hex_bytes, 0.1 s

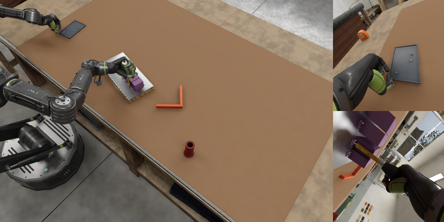R -145 941 815, 87 7 -49, 49 7 87, 0, tips 36 65 102, 20 36 70, 6 35 70, -9 30 64, -22 30 62. L -669 1084 1301, 21 98 3, -3 4 -100, 1, tips 18 -35 107, 18 -58 108, 6 -43 74, -10 -41 66, -22 -39 59. Base. Camera 1863, 0 84 54, 100 0 0

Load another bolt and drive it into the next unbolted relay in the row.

813802807800800800FFF800800800800800800800800800800800800800800800800800800800800800FE5800800800800800800800800800800800800800800800800800800
